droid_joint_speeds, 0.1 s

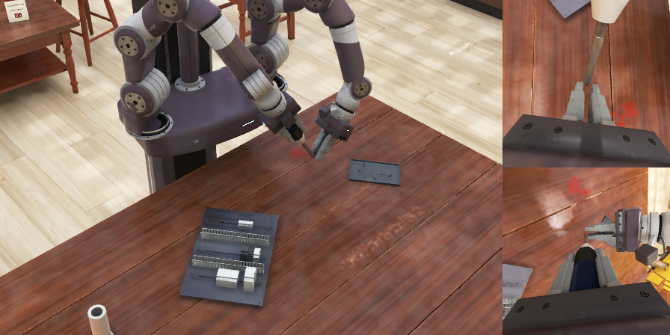R joints -38 -1 32 109 56 30 -10, 305 122 209, 1 54 -84, 0 84 54, 33. L joints 30 0 56 103 40 46 26, 300 212 95, 0 -53 -85, -100 0 0, 13. Torso joints 644. Base. Camera 1397 -709 1218, -65 41 -64, 53 85 1

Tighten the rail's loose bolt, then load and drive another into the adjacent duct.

[0.01, -0.01, -0.02, 0.02, -0.03, 0.02, 0.02, 1.00, 0.01, 0.03, 0.00, -0.02, 0.00, 0.00, -0.01, 0.86, 0.000, 0.000, 0.000, 0.00]
